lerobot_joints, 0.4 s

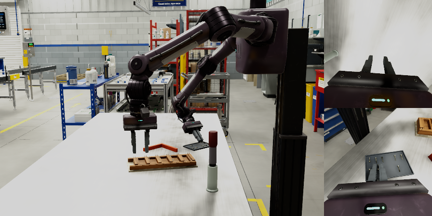R joints 48 38 -108 39 -69 54 136, 296 -294 790, -45 65 -61, 82 58 2, 6. L joints 99 54 -133 66 -59 18 -150, 521 483 975, 0 0 -100, 97 26 0, 31. Torso joints 877. Base. Camera 348 1609 1336, 8 -98 -19, -100 -8 -1
{"right_j1.pos": 47.6, "right_j2.pos": 37.6, "right_j3.pos": -107.5, "right_j4.pos": 38.5, "right_j5.pos": -69.0, "right_j6.pos": 54.1, "right_j7.pos": 135.9, "right_grip.pos": 6, "left_j1.pos": 98.8, "left_j2.pos": 54.2, "left_j3.pos": -132.7, "left_j4.pos": 66.2, "left_j5.pos": -58.5, "left_j6.pos": 18.3, "left_j7.pos": -149.6, "left_grip.pos": 28, "t1.pos": 876.7, "forward.pos": 0.0, "left.pos": 0.0, "turn_left.pos": 0.0}

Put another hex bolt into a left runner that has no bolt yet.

{"right_j1.pos": 41.2, "right_j2.pos": 54.1, "right_j3.pos": -85.6, "right_j4.pos": 75.1, "right_j5.pos": -58.2, "right_j6.pos": 22.1, "right_j7.pos": 145.5, "right_grip.pos": 0, "left_j1.pos": 98.7, "left_j2.pos": 54.1, "left_j3.pos": -132.7, "left_j4.pos": 65.9, "left_j5.pos": -58.5, "left_j6.pos": 18.5, "left_j7.pos": -149.7, "left_grip.pos": 28, "t1.pos": 876.6, "forward.pos": 0.0, "left.pos": 0.1, "turn_left.pos": 0.0}
